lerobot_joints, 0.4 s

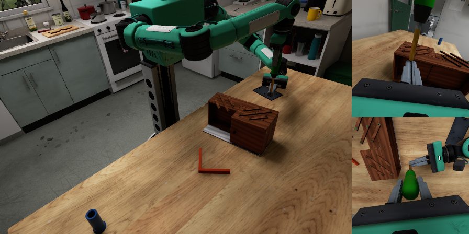R joints 95 -1 -84 74 -87 97 -117, 589 127 1112, 1 0 -100, -21 98 0, 34. L joints 26 47 -42 102 126 -34 -77, 587 136 950, 34 -93 -15, -94 -34 0, 1. Torso joints 679. Base. Camera 1002 -740 1544, -63 47 -61, 65 75 -10
{"right_j1.pos": 94.9, "right_j2.pos": -0.8, "right_j3.pos": -83.8, "right_j4.pos": 73.7, "right_j5.pos": -87.4, "right_j6.pos": 97.1, "right_j7.pos": -117.4, "right_grip.pos": 31, "left_j1.pos": 25.8, "left_j2.pos": 47.3, "left_j3.pos": -42.0, "left_j4.pos": 101.8, "left_j5.pos": 125.9, "left_j6.pos": -34.4, "left_j7.pos": -76.9, "left_grip.pos": 1, "t1.pos": 678.8, "forward.pos": 0.0, "left.pos": 0.0, "turn_left.pos": 0.0}

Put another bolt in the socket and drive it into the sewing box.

{"right_j1.pos": 95.0, "right_j2.pos": -0.8, "right_j3.pos": -83.6, "right_j4.pos": 73.7, "right_j5.pos": -87.2, "right_j6.pos": 97.1, "right_j7.pos": -117.3, "right_grip.pos": 0, "left_j1.pos": 25.6, "left_j2.pos": 47.2, "left_j3.pos": -41.7, "left_j4.pos": 101.8, "left_j5.pos": 126.2, "left_j6.pos": -34.5, "left_j7.pos": -77.2, "left_grip.pos": 0, "t1.pos": 678.9, "forward.pos": 0.0, "left.pos": 0.0, "turn_left.pos": 0.0}
